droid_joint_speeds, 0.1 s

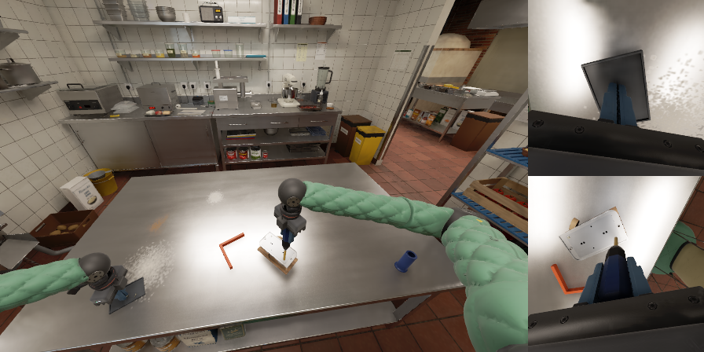R joints 57 49 -70 133 71 -100 140, 538 -146 981, 0 0 -100, -87 -49 0, 32. L joints 75 80 -114 120 65 -58 138, 498 488 775, 0 0 -100, 100 0 0, 2. Torso joints 762. Camera 148 -9 1538, 81 -11 -58, -13 -99 0

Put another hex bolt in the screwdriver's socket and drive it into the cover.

[-0.01, 0.00, -0.01, 0.00, -0.02, 0.01, 0.00, 0.80, 0.00, 0.00, 0.00, 0.00, 0.00, 0.00, 0.00, 1.00, 0.000]
